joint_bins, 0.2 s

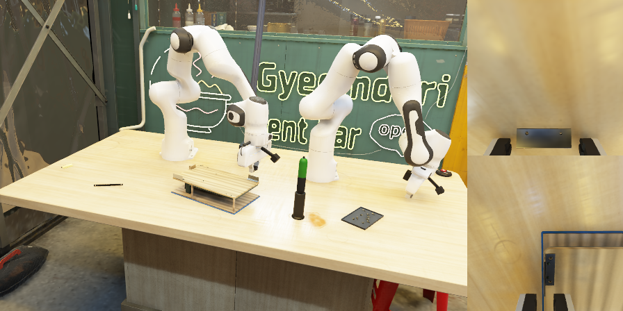R joints 47 22 11 124 -7 35 -10, 357 121 119, 0 0 -100, 96 -29 0, 16. L joints -43 27 -32 143 27 31 -26, 125 750 18, -8 -25 -96, 95 -30 0, 64. Camera 1814 463 717, -90 -27 -34, -29 96 3

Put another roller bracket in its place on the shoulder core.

128 128 128 128 128 128 128 50 128 128 128 128 129 127 127 204
